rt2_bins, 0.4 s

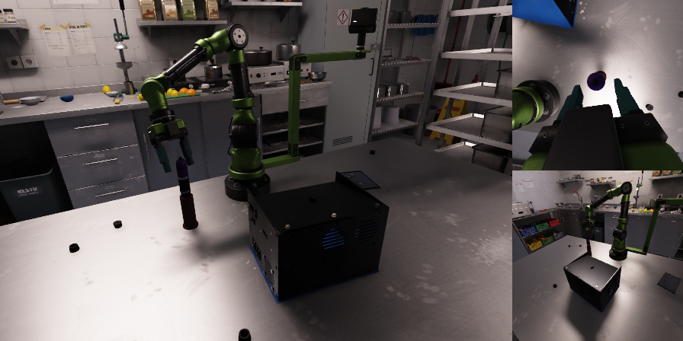R 101 -252 200, 39 11 -91, 26 -97 0, 60. Camera 886 -369 524, -83 38 -42, 43 90 -3

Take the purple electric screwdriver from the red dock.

0 140 131 101 128 128 128 93
